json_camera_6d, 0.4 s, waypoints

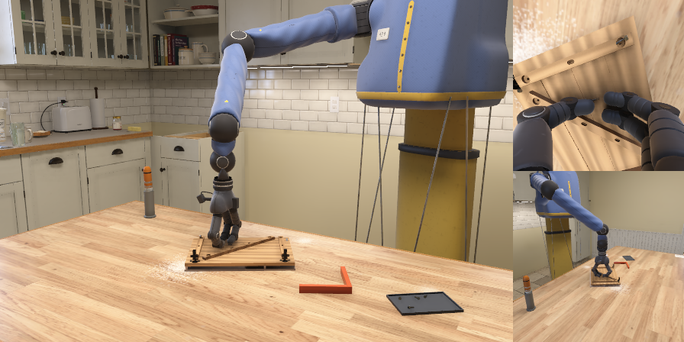R -101 227 1428, 0 98 19, 39 -17 91, 12, tips 0 -18 158, 15 17 160, -15 16 160. Base. Camera 523, 0 -98 -19
{"arm": {"position": [-0.101, 0.227, 1.428], "rotation": [-0.922, -0.072, 0.380, 0.386, -0.172, 0.906], "gripper": 0.012, "thumb": [0.000, -0.018, 0.158], "index": [0.015, 0.017, 0.160], "middle": [-0.015, 0.016, 0.160]}, "base": [0.000, 0.000, 0.000]}

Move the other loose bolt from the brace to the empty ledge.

{"arm": {"position": [-0.101, 0.231, 1.429], "rotation": [-0.922, -0.072, 0.380, 0.387, -0.172, 0.906], "gripper": 0.012, "thumb": [0.000, -0.018, 0.158], "index": [0.015, 0.017, 0.160], "middle": [-0.015, 0.016, 0.160]}, "base": [0.000, 0.000, 0.001]}
